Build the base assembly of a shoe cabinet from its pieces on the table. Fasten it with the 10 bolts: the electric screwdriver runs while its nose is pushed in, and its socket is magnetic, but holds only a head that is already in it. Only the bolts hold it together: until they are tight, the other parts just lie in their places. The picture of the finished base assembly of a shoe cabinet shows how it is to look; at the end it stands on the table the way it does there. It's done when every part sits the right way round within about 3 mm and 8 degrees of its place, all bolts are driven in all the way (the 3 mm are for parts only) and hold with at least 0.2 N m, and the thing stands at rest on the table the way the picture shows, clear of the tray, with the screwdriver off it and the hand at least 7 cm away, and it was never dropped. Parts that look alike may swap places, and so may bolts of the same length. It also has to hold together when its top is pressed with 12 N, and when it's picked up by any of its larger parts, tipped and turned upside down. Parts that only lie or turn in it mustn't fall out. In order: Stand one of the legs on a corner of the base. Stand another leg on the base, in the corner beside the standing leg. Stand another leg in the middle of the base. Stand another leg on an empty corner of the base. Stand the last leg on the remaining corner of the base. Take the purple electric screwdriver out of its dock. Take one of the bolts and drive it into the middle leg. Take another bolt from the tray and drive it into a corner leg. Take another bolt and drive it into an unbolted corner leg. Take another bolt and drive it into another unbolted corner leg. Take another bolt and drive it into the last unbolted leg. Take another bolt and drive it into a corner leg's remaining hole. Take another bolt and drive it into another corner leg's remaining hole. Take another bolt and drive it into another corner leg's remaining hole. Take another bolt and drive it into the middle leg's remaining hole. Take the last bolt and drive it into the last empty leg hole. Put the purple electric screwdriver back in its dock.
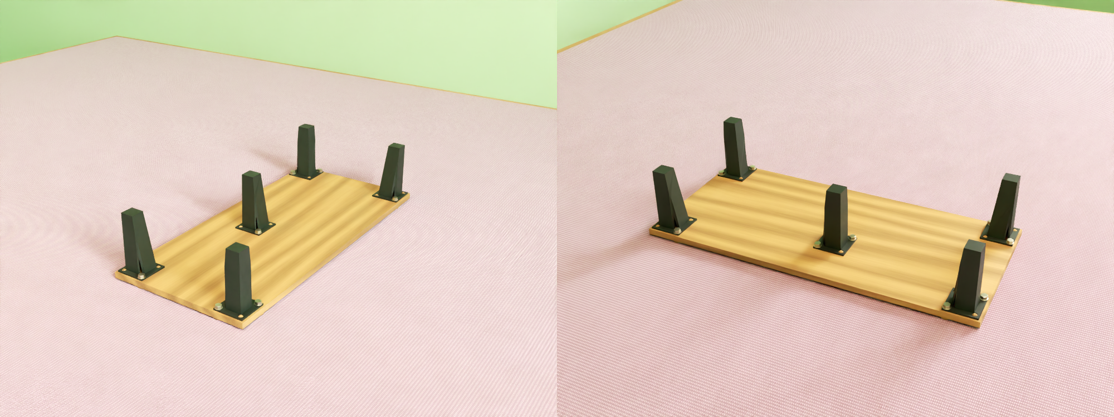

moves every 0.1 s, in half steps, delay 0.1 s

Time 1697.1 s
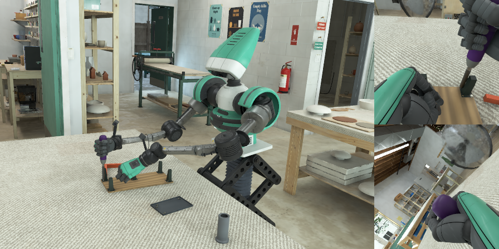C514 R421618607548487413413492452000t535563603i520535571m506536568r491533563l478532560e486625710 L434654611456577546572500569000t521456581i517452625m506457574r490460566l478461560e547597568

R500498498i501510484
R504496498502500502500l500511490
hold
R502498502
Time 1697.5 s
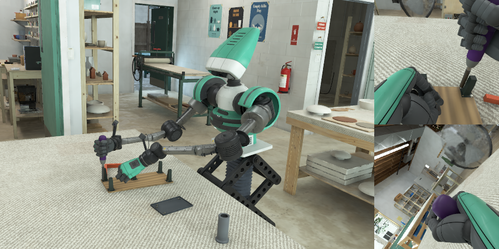C514 R421618607548488413413492452000t535563603i519535571m506536568r491533563l478532560e486625710 L434654611456577546572500569000t521456581i517452625m506457574r490460566l478461560e547597568

Rr499511492
R500498504
R498498502
R498500500
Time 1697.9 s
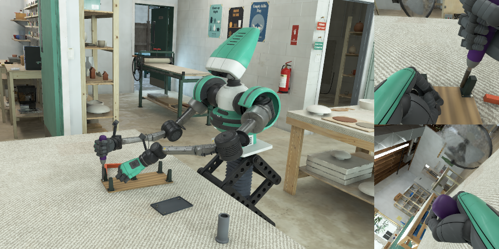C514 R421618607548488413413492452000t535563603i519535571m506536568r491533563l478532560e486625710 L434654611456577546572500569000t521456581i517452625m506457574r490460566l478461560e547597568

R500498496
R502498498i502510483l499510489
R504498500
hold
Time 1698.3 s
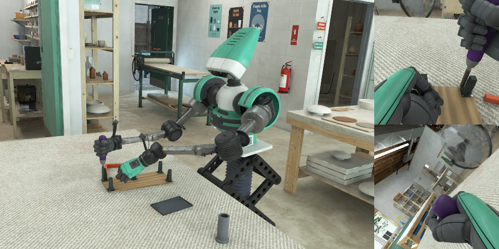C514 R421618607548488413413492452000t535563603i520535571m506536568r491533563l478532560e486625710 L434654611456577546572500569000t521456581i517452625m506457574r490460566l478461560e547597568

R502498502m500509488
R500498502
R498498502
R498498500
hold
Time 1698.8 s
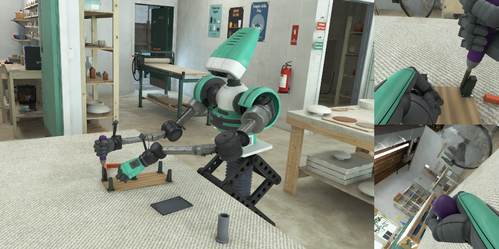C514 R421619607548488413413492452000t535563603i520535571m505536568r491533563l478532560e486625710 L434654611456577546572500569000t521456581i517452625m506457574r490460566l478461560e547597568

R502498498m501509488
R504498500
Rl500510489
R502498502
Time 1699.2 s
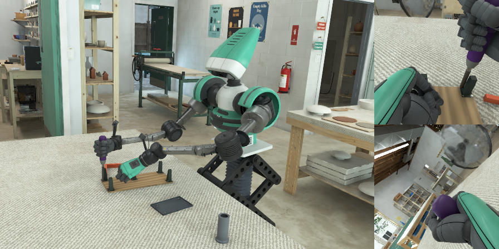C514 R421619607548488413413492452000t535563603i520535571m505536568r491533563l478532560e486625710 L434654611456577546572500569000t521456581i517452625m506457574r490460566l478461560e547597568

R500500502
R500502502
hold
Rm502509489
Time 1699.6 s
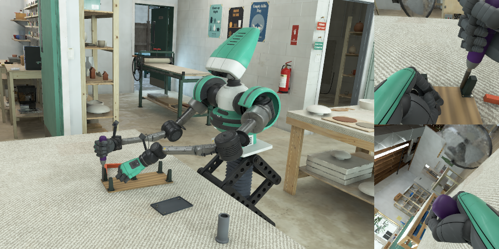C514 R421619607548488413413492452000t535563603i520535571m505536568r491533563l478532560e487625710 L434654611456577546572500569000t521456581i517452625m506457574r490460566l478461560e547597568

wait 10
R502500500
R506504498502500504500i502510484
R510508498504500506500
R510510496504500508500m501509488
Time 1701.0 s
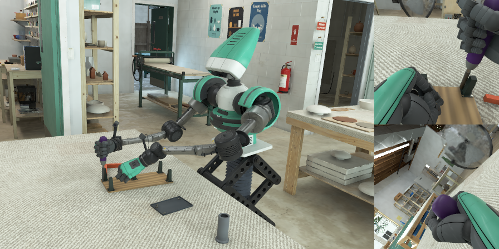C514 R421620607549489413413491452000t535563603i520535571m506536568r491533563l478532560e487625710 L434654611456577546572500569000t521456581i517452625m506457574r490460566l478461560e547597568

R508512498504502506500
R508514500504502506500e502504508
R506514500
R502512500502500502500
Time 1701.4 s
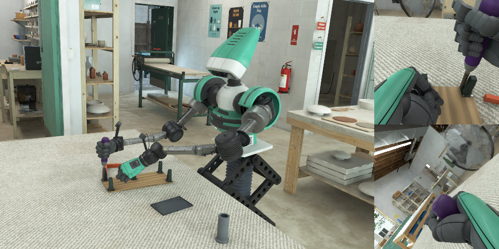C514 R424621606549493413413487452000t535563603i520535571m506536568r491533563l478532560e487626711 L435654611456577546572500569000t521456581i517452625m506457574r490460566l478461560e547597568

hold
R500510502
R500510502
hold
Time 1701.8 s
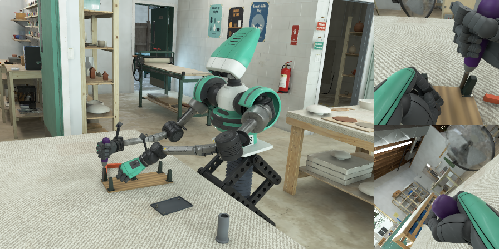C514 R424622606549494413413486452000t536563603i520535571m506536568r491533563l478532560e488626711 L435654611456577546572500569000t521456581i517452625m506457574r490460566l478461560e547597568

R498512502
R498512502
R498512502m500509489 L500500500
R498512502
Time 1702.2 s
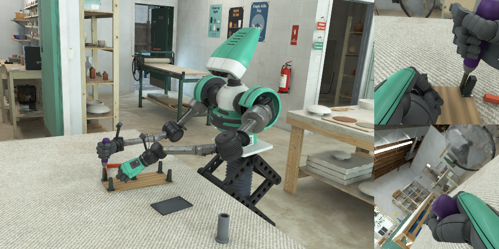C514 R424622606549494413413486452000t536563603i520535571m506536568r491533563l478532560e488626710 L435654611456577546572500569000t521456581i517452625m506457574r490460566l478461560e547597568

hold
R498512502
R500514502
Rm501509489
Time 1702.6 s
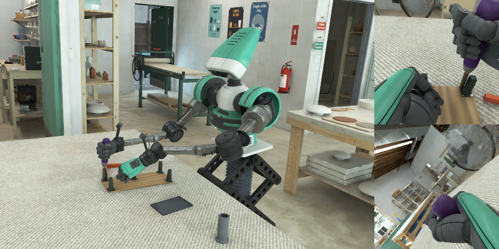C514 R424622606549495413414486452000t536563603i520535571m505536568r491533563l478532560e488626710 L435654611456577546572500569000t521456581i517452625m506457574r490460566l478461560e547597568

hold
R498514504
hold
hold
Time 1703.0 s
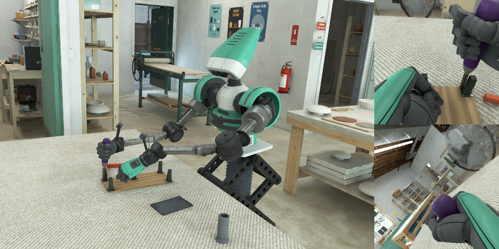C514 R425622606549495413414485452000t536563603i520535571m505536568r491533563l478532560e488626710 L435654611456577546572500569000t521456581i517452625m506457574r490460566l478461560e547597568

hold
hold
hold
hold
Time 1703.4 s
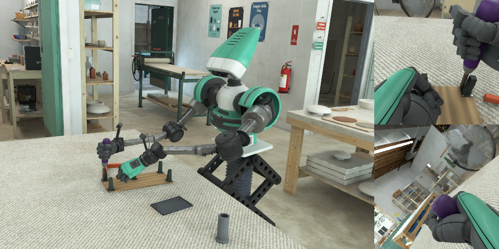C514 R424623606549495413414485452000t536563603i520535571m505536568r491533563l478532560e488626710 L435654611456577546572500569000t521456581i517452625m506457574r490460566l478461560e547597568

R500512502
hold
hold
R498512502
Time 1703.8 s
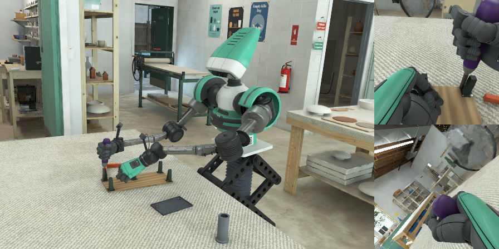C514 R425623606550495413414485451000t536563603i520535571m505536568r491533563l478532560e488626710 L435654611456577546572500569000t521456581i517452625m506457574r490460566l478461560e547597568

hold
hold
R498510502
R496506502
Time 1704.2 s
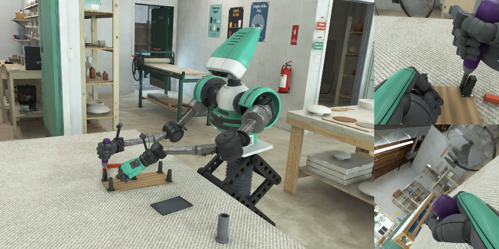C514 R425623606549495413414485452000t536563603i520535571m505536568r491533563l478532560e488626710 L435654611456577546572500569000t521456581i517452625m506457574r490460566l478461560e547597568

R494500500
R494496500
R494496500
hold
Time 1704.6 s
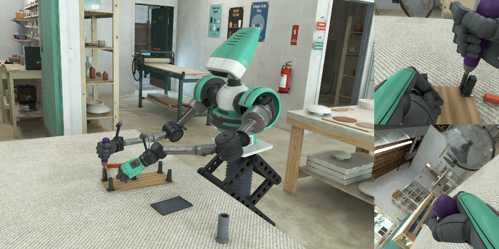C514 R424621606549494413413487452000t536563603i520535571m505536568r491533563l478532560e487626711 L435654611456577546572500569000t521456581i517452625m506457574r490460566l478461560e547597568

hold
Rl500511489
hold
hold
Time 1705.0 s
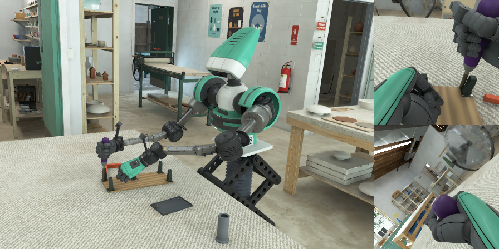C514 R424621606549494413413487452000t536563603i520535571m505536568r491533563l478532560e487626710 L435654611456577546572500569000t521456581i517452625m506457574r490460566l478461560e547597568

Rr498512493
hold
hold
hold
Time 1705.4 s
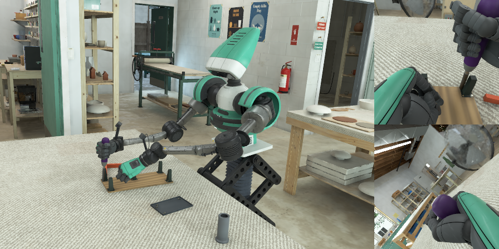C514 R424621606549494413413487452000t536563603i520535571m505536568r490533563l478532560e487626710 L435654611456577546572500569000t521456581i517452625m506457574r490460566l478461560e547597568

hold
hold
hold
Rr499511492
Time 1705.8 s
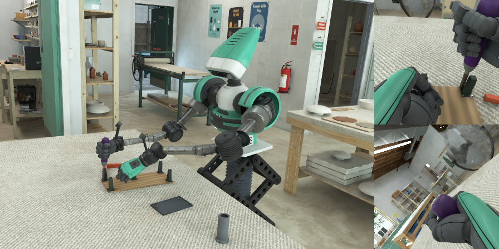C514 R424621606549494413413487452000t536563603i520535571m505536568r490533563l478532560e487626710 L435654611456577546572500569000t521456581i517452625m506457574r490460566l478461560e547597568

hold
hold
R496502494506500498500l500510489
R490504486510500494500i501510484
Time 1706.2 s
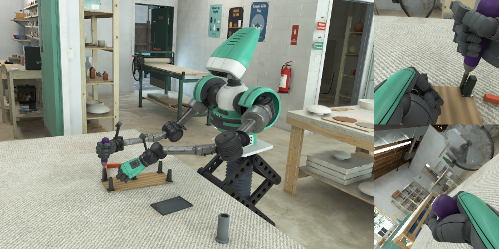C514 R423621606549494413413487452000t536563603i520535571m505536568r491533563l478532560e487626710 L435654611456577546572500569000t521456581i517452625m506457574r490460566l478461560e547597568

R487506478516502491500
R489508472520502491500m502509489
R493512470522500495500
R499514468522500497500
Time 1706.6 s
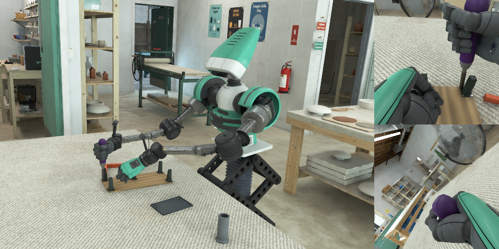C514 R421623600548503413413499452000t535563603i519535571m506536568r491533563l478532560e482621709 L435654611456577546572500569000t521456581i517452625m506457574r490460566l478461560e547597568

R501516468522500501500
R503516470522500501500i502510484m501509489
R501514472520502501500e480474495
R501510476518502501500
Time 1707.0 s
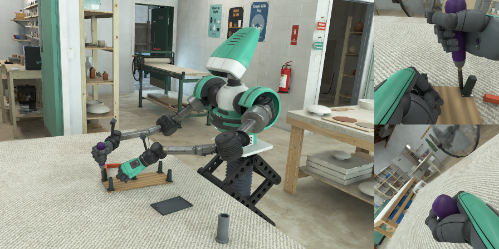C514 R421626594548516414413505452000t535563603i520535571m506536568r491533563l478532560e479617708 L435654611456577546572500569000t521456581i517452625m506457574r490460566l478461560e547597568

R500492490508500500500
R500470504496500498500
R499448516484500499500
R497440526476500501500
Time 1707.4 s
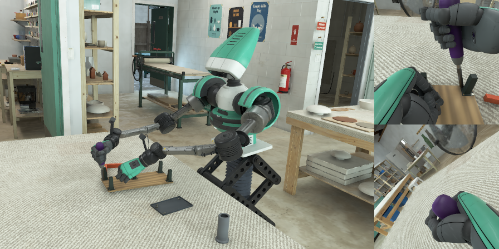C514 R421624593548518414412507452000t535563603i520535571m506536568r491533563l478532560e477614708 L434654611456577546572500569000t521456581i517452625m506457574r490460566l478461560e547597568

R499440532472500501500l499510489
R503438534472500499500
R503438534472500499500
R501440534474500499500
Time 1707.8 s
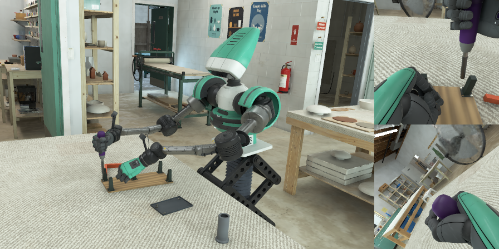C514 R421609600548498412412497452000t535563603i520535571m506536568r491533563l478532560e480619712 L435654611456577546572500569000t521456581i517452625m506457574r490460566l478461560e547597568

R501452526478498499500
R501468518484498499500e506508502
R502484508
Rl500510489
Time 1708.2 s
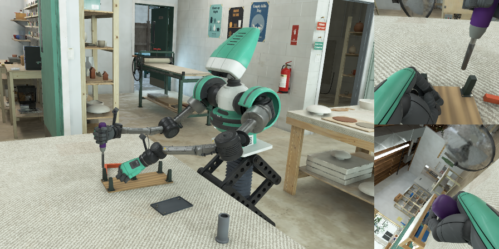C514 R421602604548488413412492453000t535563603i520535571m506536568r491533563l478532560e482621713 L435654611456577546572500569000t521456581i517452625m506457574r490460566l478461560e547597568

R502496500
Rm500509489
hold
hold
Rm501509489
hold
hold
hold
hold
hold
hold
hold
hold
hold
hold
hold
Rr499511492
hold
hold
hold
Rm502509489
hold
hold
hold
Rm501509489
Rl501511489
hold
hold
Rl500510489
hold
hold
hold
Rl499510489
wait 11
Rm500509489
hold
hold
hold
hold
Rm501509489
hold
Rr499512493
hold
hold
hold
hold
Rr499511492
hold
hold
hold
hold
hold
Rm502509489
hold
hold
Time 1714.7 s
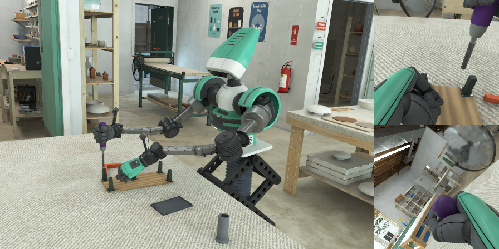C514 R421602604548487413412492452000t535563603i520535571m506536568r491533563l478532560e482622713 L435654611456577546572500569000t521456581i517452625m506457574r490460566l478461560e547597568

hold
hold
hold
hold
hold
hold
Rm501509489
hold
Rr498511492
hold
hold
hold
hold
hold
hold
Rl500511489
hold
hold
Rr499511492
Rm500509488
hold
hold
hold
Rl500510489
hold
Rm501509489
Rr499512492
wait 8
Rm502509489
hold
hold
hold
Rl499510489
hold
hold
hold
Rm501509489
hold
hold
hold
hold
L502498500500502500500
R504490502l500510489 L504496496498508498500
R510482504502496504500 L506492492496516496500e500470488
R533492515508486510500 L510488488490532492500
R557508528517474517500 L513486484486544490500
